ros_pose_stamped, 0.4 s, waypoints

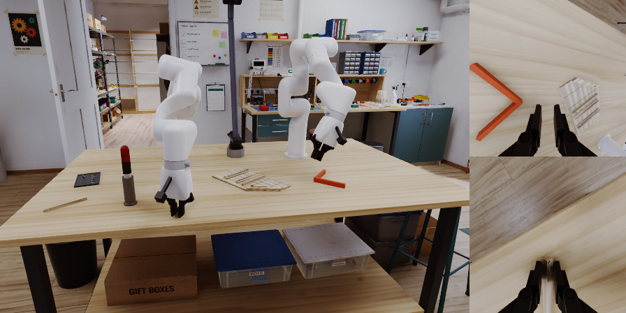R 647 -314 786, -1 -2 -100, -50 -87 2, 18. L 483 251 901, 7 -39 -92, 16 -90 40, 18. Camera 1562 -283 1245, -94 17 -30, 17 98 0
right_pose: {position: {x: 0.6473, y: -0.3136, z: 0.7857}, orientation: {x: 0.966, y: -0.257, z: 0.000, w: 0.012}}
right_gripper: {position: 0.0179}
left_pose: {position: {x: 0.4833, y: 0.2514, z: 0.9005}, orientation: {x: 0.975, y: 0.085, z: 0.017, w: 0.204}}
left_gripper: {position: 0.0180}

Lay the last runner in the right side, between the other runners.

right_pose: {position: {x: 0.6471, y: -0.3147, z: 0.7848}, orientation: {x: 0.966, y: -0.257, z: 0.000, w: 0.011}}
right_gripper: {position: 0.0123}
left_pose: {position: {x: 0.4834, y: 0.2514, z: 0.9008}, orientation: {x: 0.975, y: 0.085, z: 0.017, w: 0.204}}
